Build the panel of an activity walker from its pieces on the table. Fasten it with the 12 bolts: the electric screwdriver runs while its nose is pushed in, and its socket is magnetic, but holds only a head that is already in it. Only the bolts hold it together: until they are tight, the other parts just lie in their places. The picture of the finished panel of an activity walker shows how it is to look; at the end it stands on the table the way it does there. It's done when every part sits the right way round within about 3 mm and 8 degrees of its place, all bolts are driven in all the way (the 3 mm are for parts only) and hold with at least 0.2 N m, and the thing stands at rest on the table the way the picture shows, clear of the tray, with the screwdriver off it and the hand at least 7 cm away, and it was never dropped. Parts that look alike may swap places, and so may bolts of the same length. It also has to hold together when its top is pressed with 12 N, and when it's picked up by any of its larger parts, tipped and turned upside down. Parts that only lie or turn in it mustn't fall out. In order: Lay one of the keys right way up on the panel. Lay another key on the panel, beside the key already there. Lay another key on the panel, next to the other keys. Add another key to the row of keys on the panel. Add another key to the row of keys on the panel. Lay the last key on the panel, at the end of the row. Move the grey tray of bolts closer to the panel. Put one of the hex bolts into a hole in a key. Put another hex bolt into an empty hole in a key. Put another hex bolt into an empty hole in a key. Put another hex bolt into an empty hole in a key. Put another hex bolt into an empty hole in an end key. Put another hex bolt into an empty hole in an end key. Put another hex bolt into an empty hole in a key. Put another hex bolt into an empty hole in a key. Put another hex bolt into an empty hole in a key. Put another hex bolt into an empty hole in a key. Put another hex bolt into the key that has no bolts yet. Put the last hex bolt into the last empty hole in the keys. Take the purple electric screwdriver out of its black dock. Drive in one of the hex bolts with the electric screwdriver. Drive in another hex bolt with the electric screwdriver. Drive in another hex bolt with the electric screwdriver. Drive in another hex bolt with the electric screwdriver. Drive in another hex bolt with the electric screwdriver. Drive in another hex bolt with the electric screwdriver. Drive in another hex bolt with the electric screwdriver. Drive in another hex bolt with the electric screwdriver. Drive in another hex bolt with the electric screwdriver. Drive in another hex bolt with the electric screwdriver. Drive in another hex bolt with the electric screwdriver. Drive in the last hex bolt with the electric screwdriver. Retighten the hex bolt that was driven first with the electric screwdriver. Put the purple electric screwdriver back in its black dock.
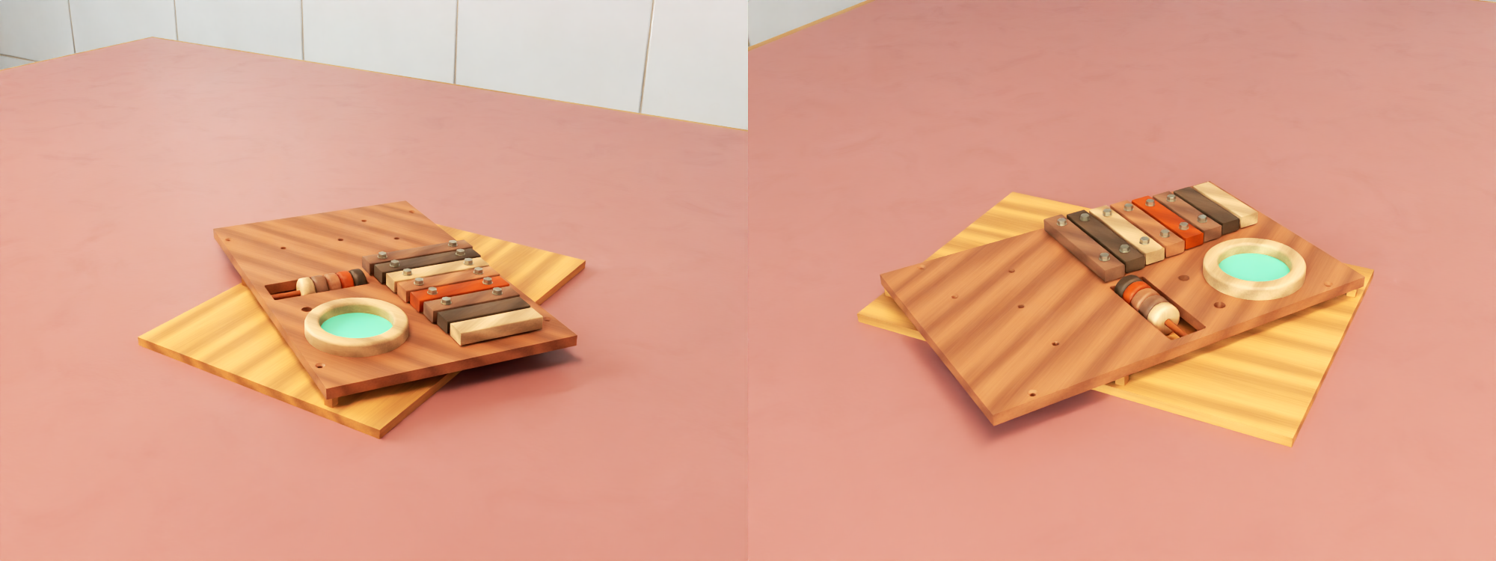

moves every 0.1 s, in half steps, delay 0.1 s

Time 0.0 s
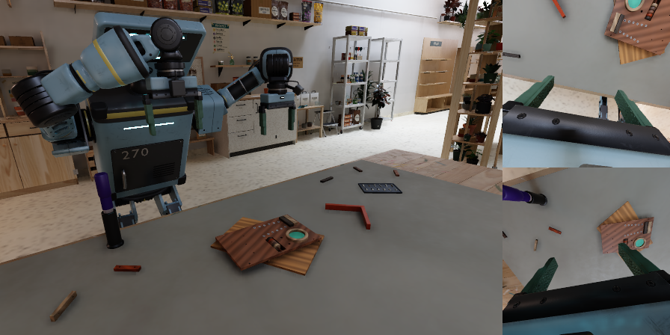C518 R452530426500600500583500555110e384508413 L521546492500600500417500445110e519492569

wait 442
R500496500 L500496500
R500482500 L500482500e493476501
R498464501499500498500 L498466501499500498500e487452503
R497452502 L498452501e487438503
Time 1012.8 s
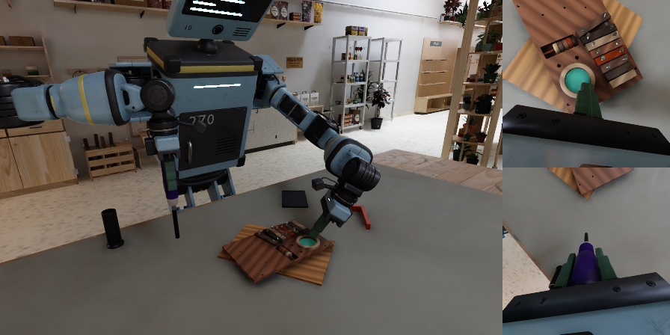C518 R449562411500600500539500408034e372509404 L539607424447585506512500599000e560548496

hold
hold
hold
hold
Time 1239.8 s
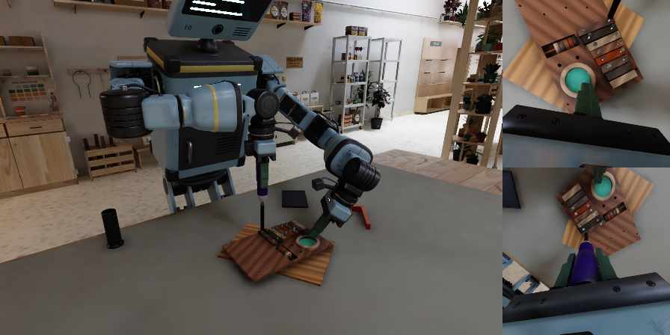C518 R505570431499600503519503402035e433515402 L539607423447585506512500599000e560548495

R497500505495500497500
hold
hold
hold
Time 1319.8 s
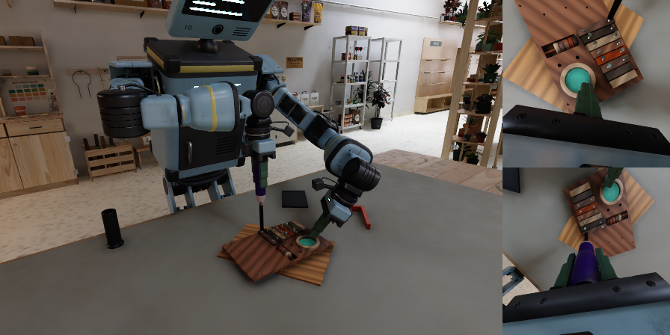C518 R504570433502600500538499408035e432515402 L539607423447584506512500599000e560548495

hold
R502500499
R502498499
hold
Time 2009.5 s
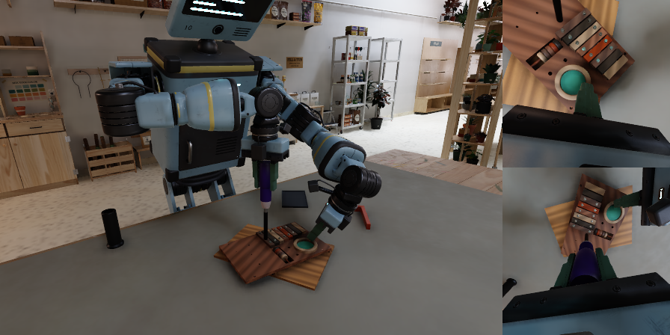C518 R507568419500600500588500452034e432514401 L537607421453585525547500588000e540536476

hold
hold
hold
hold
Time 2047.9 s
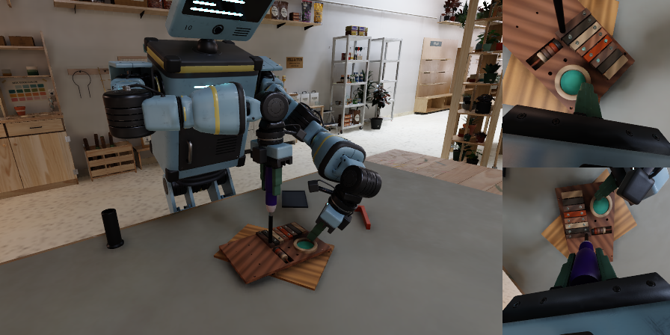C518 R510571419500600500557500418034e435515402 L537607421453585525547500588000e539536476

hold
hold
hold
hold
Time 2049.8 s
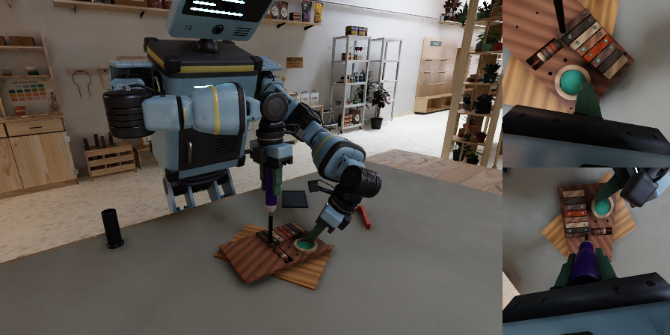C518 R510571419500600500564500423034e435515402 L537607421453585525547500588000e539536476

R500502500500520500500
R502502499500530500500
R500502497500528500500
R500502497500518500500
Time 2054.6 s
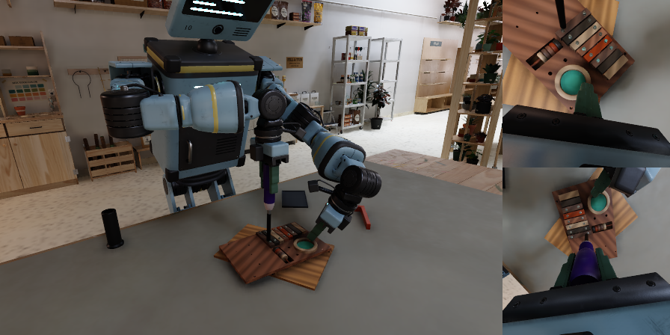C518 R509569420500600500547500411034e434515402 L537607421453585525547499588000e539536476

R495494504
hold
hold
hold
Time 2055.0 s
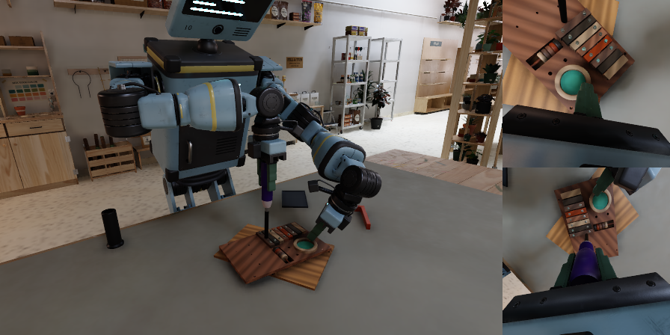C518 R508568421500600500547500412034e433514402 L537607421453585525547500588000e539536476

hold
hold
hold
hold
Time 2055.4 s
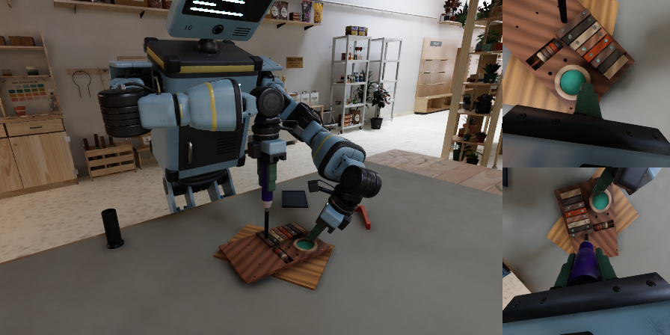C518 R508568421500600500547500411034e433514402 L537607421453585525547500588000e539536476

hold
hold
hold
R500498500
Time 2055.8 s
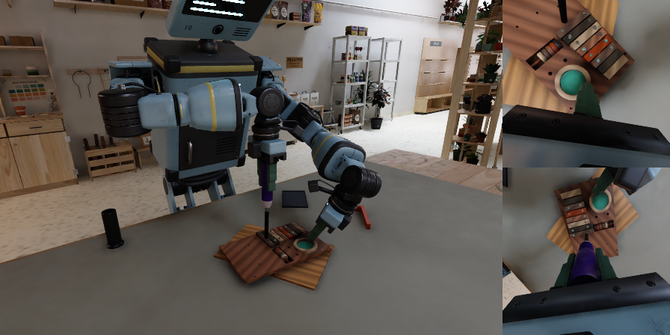C518 R508568421500600500547500411034e433514402 L537607421453585525547500588000e539536476

hold
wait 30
R500498500500498500500
R500498500500494500500
R499498498500490500500
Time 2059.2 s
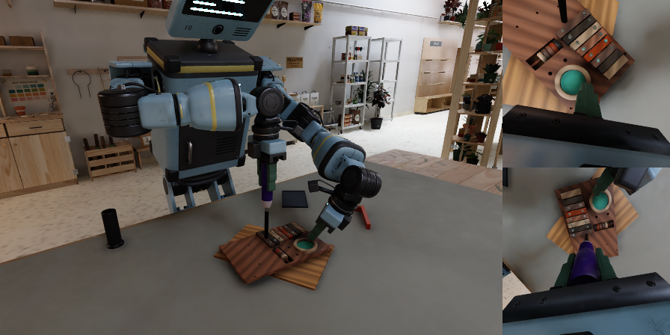C518 R508568421500600500547500412034e433514402 L537607421453585525547500588000e539536476

R499498498500488500500
R499498498500490500500
hold
hold
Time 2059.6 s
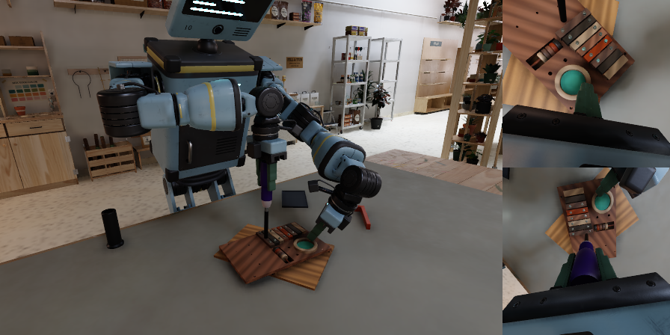C518 R507568421500600500554500416034e433514401 L537607421453585525547500588000e539536476

R500500500
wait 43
R502498499
R505502496
R509504495
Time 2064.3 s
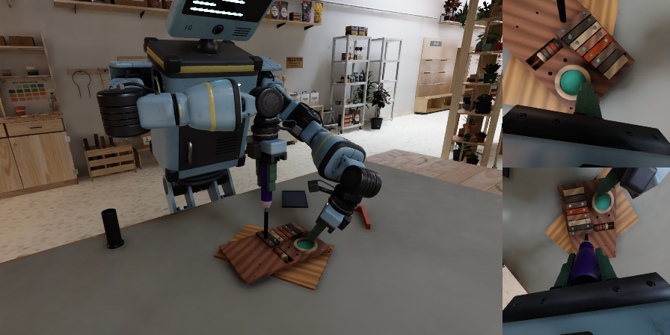C518 R508568420500600500554500416034e433514402 L537607421453585525547500588000e539536476

R513508494
R512508493
R506506495
R504504499
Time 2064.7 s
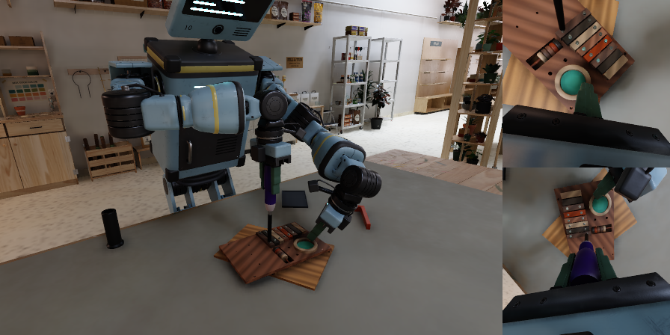C518 R510570419500600500554500416034e434515402 L537607421453585525547500588000e539536476

hold
R500504500
hold
R499500498
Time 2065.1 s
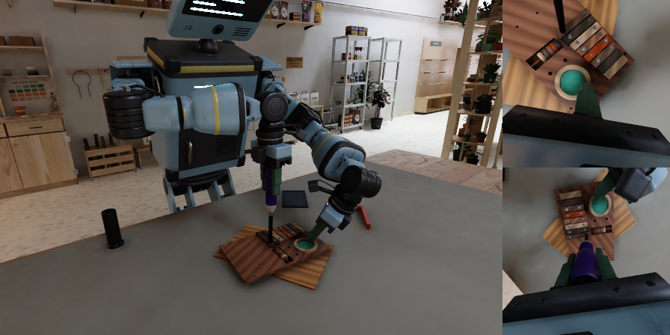C518 R510571419500600500554500416034e435515402 L537607421453585525547500588000e539536476

hold
hold
hold
R500500500
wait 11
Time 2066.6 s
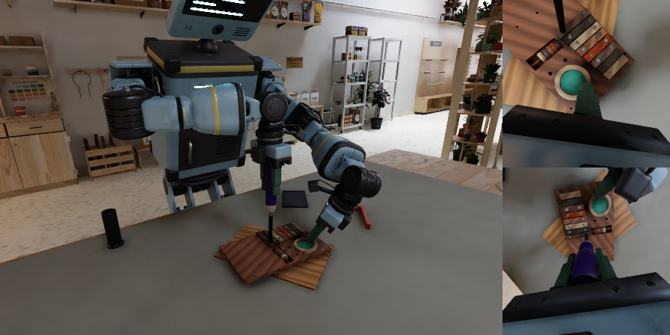C518 R510571419501600500554500416034e435515402 L537607421453585525547500588000e539536476

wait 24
R500500500500488500500
R500500500500478500500
R500500500500492500500
R500500500500516500500
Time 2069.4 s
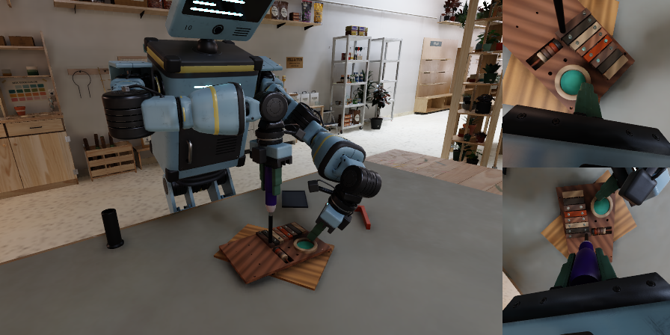C518 R510571419501600500561500421034e434515402 L537607421453585525547500588000e539536476

R502500499501528502500
R500500497501530502500
R502500499500522500500
R500500500
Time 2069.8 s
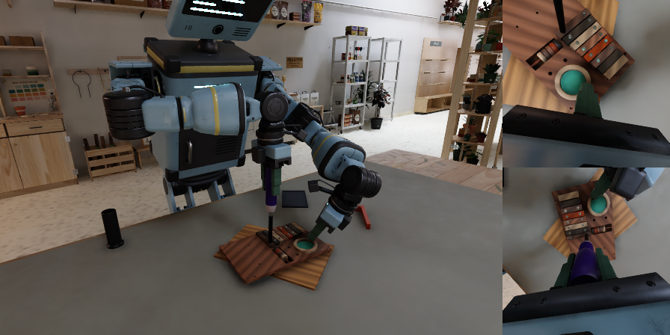C518 R510571419501600500545500411034e435516402 L537607421453585525547500588000e539536476

hold
hold
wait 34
R500498500
R500494500
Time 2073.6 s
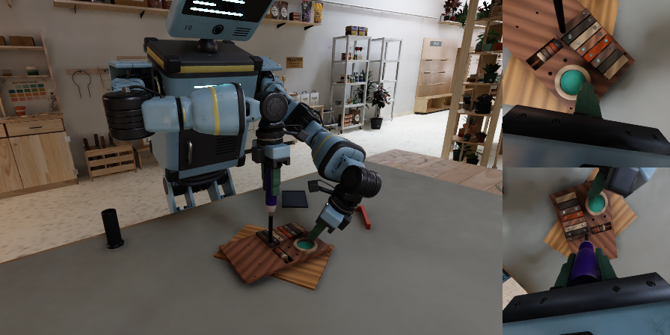C518 R510571419501600500543500410034e435516402 L537607421453585525547500588000e539536476

R499494498500494500500
R497492500500486500500
R496492501500474503500
R493494501500462503500
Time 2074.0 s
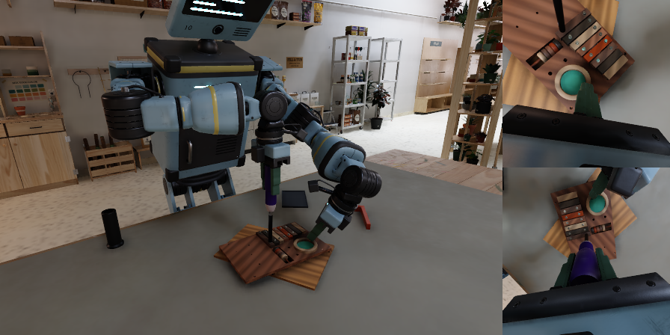C518 R510570419501600500548500412034e434515402 L537607421453585525547499588000e539536476

R491496502500456500500
R490494500502454499500
R490494500500456500500
R493494501500460500500
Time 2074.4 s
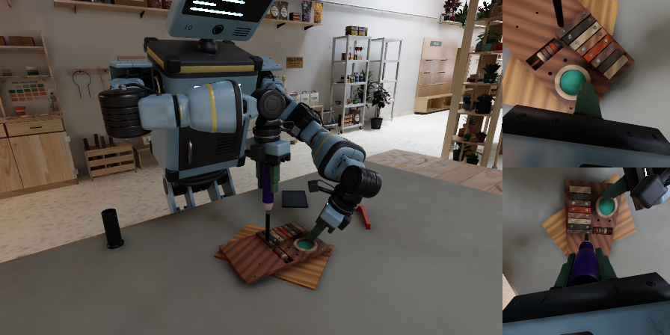C518 R508569419500600500576500435034e432514401 L537607421453585525547499588000e539536476

R496496501500470500500
R497496500500482500500
R497496500500492500500
R500498500
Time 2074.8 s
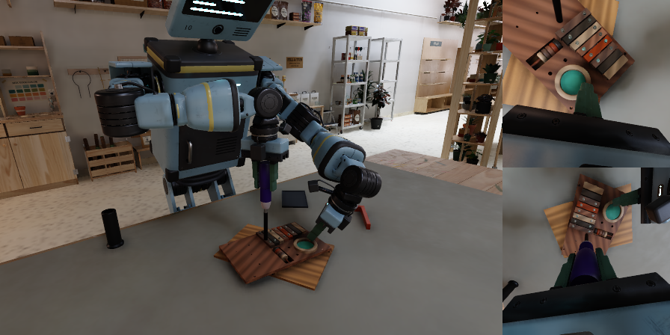C518 R507568419500600500587500450034e432514401 L537607421453585525547499588000e539536476

hold
R502500499500500500500
hold
R500498500
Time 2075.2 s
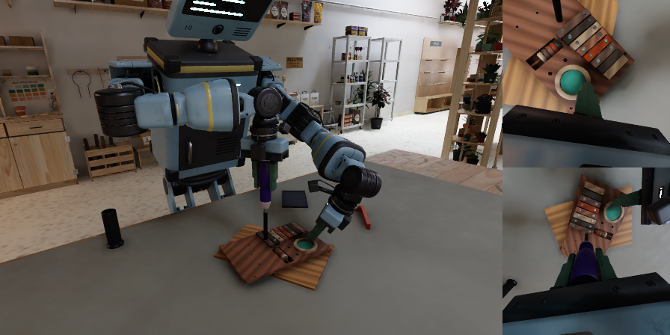C518 R507568419500600500587500452034e431514401 L537607421453585525547500588000e539536476

hold
hold
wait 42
R504502499
R510504500
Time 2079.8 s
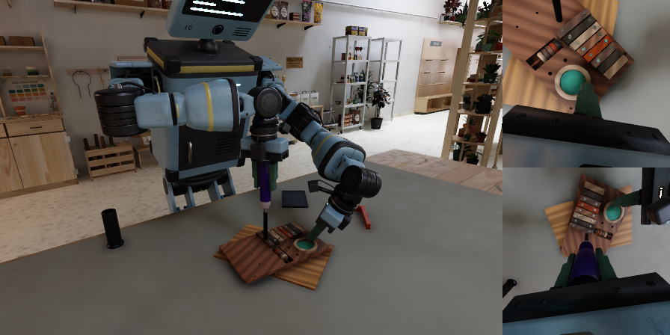C518 R507568419500600500587500451034e431514401 L537607421453585525547499588000e539536476

R513506500
R514508502
R510506500
R504504499
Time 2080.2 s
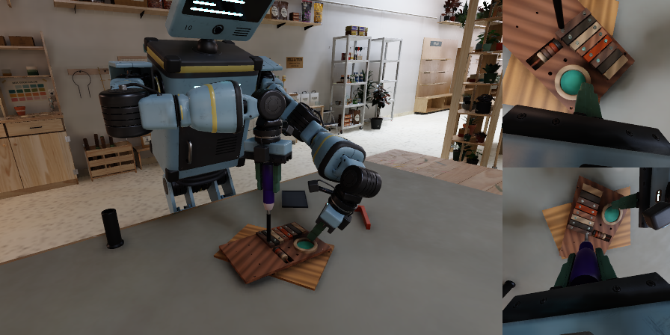C518 R509570419500600500587500451034e434515402 L537607421453585525547500588000e539536476

hold
R500504500
hold
R500506500
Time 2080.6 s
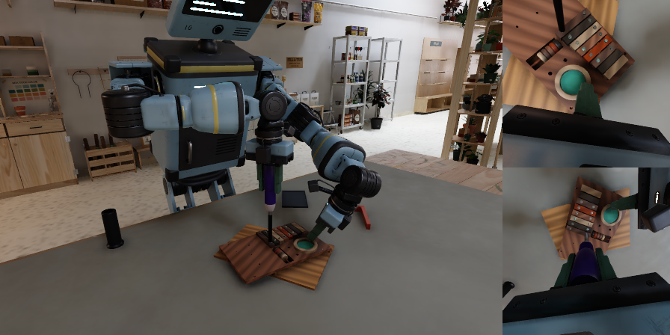C518 R510570419500600500587500451034e434515402 L537607421453585525547500588000e539536476

hold
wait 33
R500504500
R500498500
R500494500
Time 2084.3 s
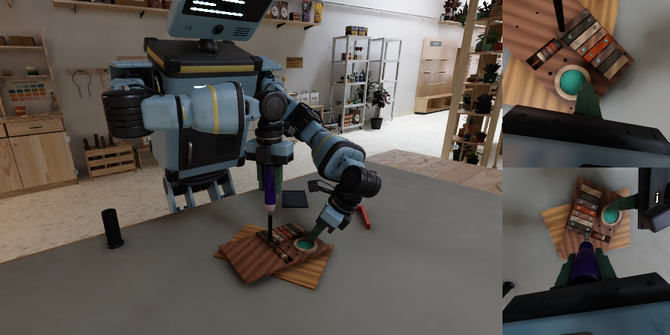C518 R510570419500600500587500451034e434515402 L537607421453585525547500588000e539536476

hold
hold
hold
R500500500
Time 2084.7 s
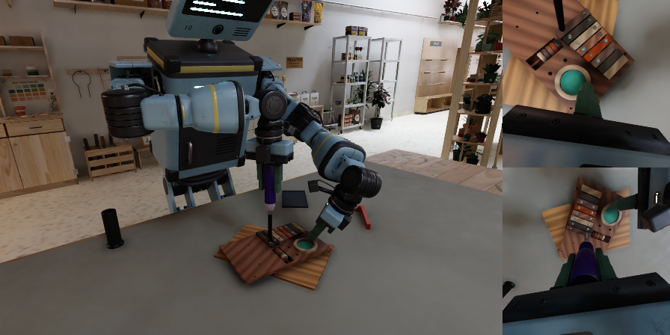C518 R510570419500600500587500451034e434515402 L537607421453585525547499588000e539536476

R500502500
hold
hold
hold
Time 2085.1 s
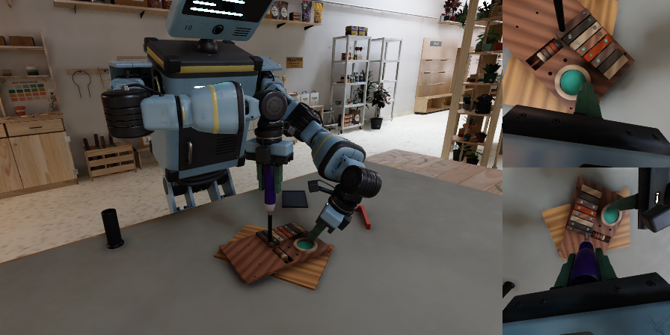C518 R510570419500600500587500451034e434515402 L537607421453585525547499588000e539536476

hold
hold
hold
hold
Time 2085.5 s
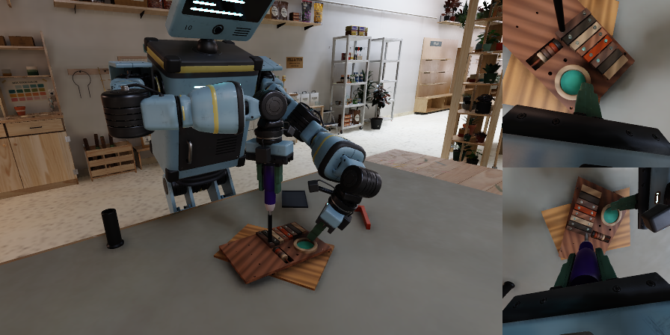C518 R510570419500600500587500451034e434515402 L537607421453585525547499588000e539536476

hold
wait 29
R503500500
R503502500
R500502500
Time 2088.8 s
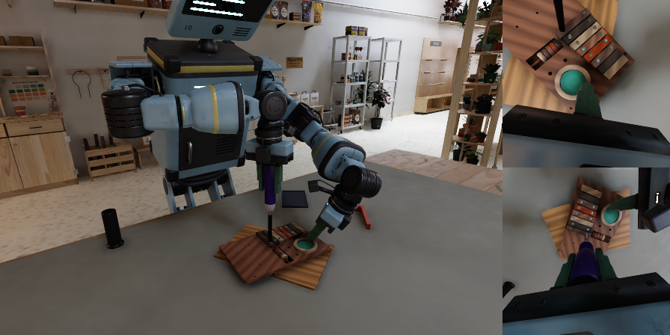C518 R510570419500600500587500451034e435515402 L537607421453585525547499588000e539536476

hold
hold
hold
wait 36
R500500500500508500500
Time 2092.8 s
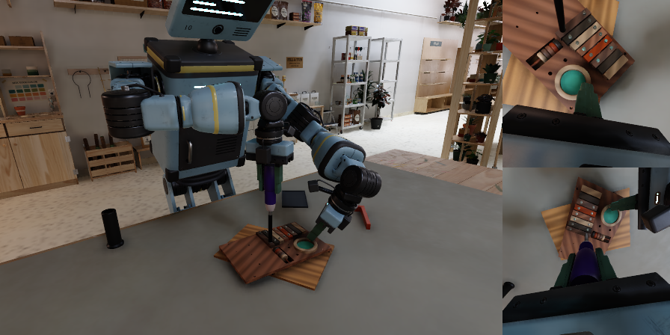C518 R510570419500600500587500451034e434515402 L537607421453585525547500588000e539536476

R502500499500522500500e503494500
R502500499500532500500
R502500499500536500500
R502500499500536500500
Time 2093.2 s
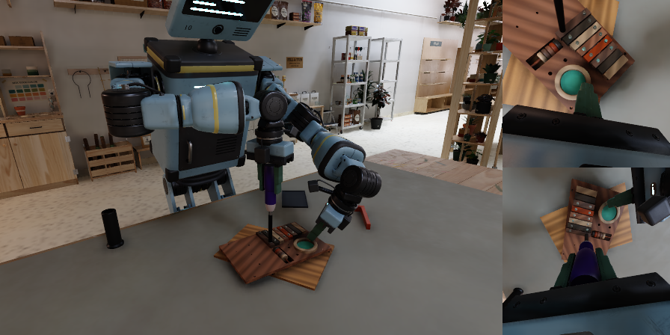C518 R510570419501600500580500439034e434514402 L537607421453585525547500588000e539536476

R502500499501536502500
R502500499501538502500
R502502499500536500500
R502502499500536500500
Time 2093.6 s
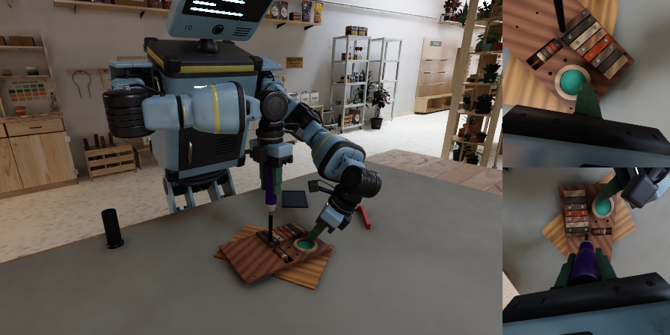C518 R510570419500600500556500417034e435515402 L537607421453585525547499588000e539536476

R502502499500536500500
R502502499500536500500
R502502499500536500500
R502500499500536500500
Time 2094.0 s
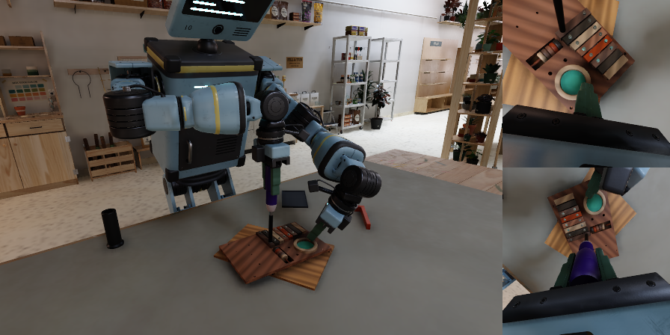C518 R511570419500600500532500405034e435515403 L537607421453585525547500588000e539536476

R502500499500536500500
R502498499500536500500
R500498497500536500500
R500498497500528500500
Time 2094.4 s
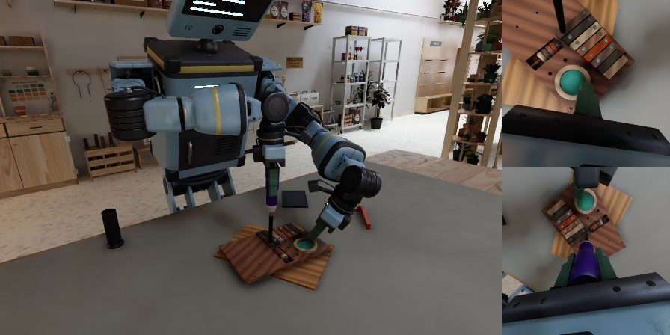C518 R511571419500600499504499400034e435516403 L537607421453585525547499588000e539536476

hold
R500498500
R500498500500500500500
hold
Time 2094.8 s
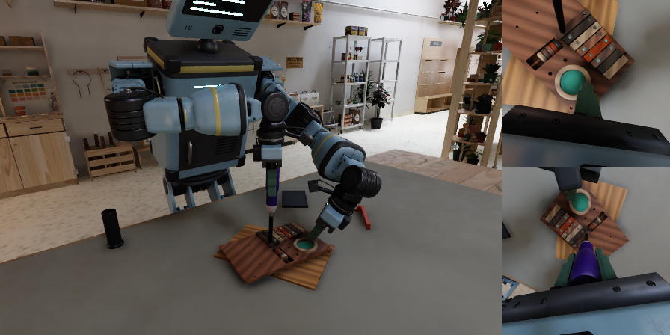C518 R511571418500600499495499400034e435516403 L537607421453585525547499588000e539536476

hold
hold
hold
hold
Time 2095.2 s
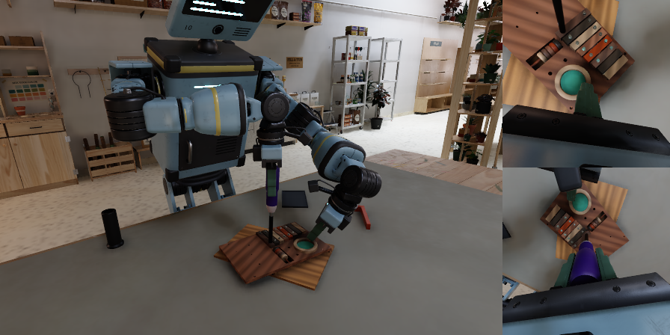C518 R511571418500600500495500400034e435516403 L537607421453585525547499588000e539536476

hold
hold
hold
hold
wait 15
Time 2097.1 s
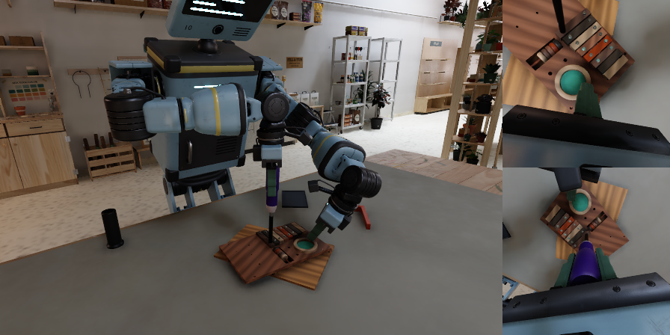C518 R511571418500600500495500400034e435516403 L537607421453585525547499588000e539536476

hold
hold
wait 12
R500496500
R500492500
